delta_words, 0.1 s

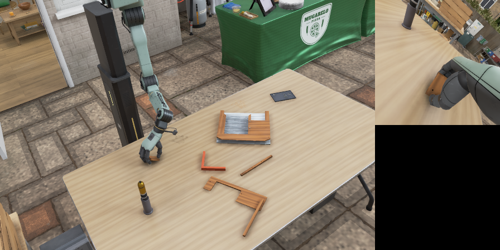R -323 1311 1349, -4 100 -3, -78 -5 -63, 47, tips 19 26 148, 27 90 150, 5 93 149, -16 89 146. Base. Camera 1331, -6 63 78, 100 10 0

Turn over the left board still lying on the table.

R right 3 down 2 away 3 tipaway 0 close 10t501506500i500495500m500495500r500497500 B500500500
